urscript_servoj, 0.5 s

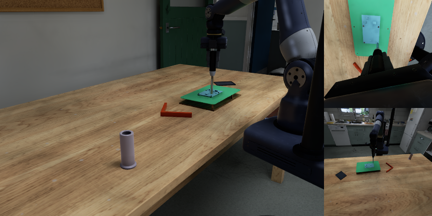R joints 5 30 80 0 71 47, 519 -39 192, -1 0 -100, -79 -62 1, 28. Torso joints 430. Base. Camera -385 862 417, 78 -53 -33, -57 -82 -1
servoj([0.0850, 0.5184, 1.3939, 0.0011, 1.2346, 0.8199])
rq_move(191)
set_torso([0.430])
set_base([0.000, 0.000, 0.0000])

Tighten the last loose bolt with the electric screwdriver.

servoj([0.0612, 0.5916, 1.2373, 0.0013, 1.3173, 0.8435])
rq_move(255)
set_base([0.000, 0.000, 0.0001])
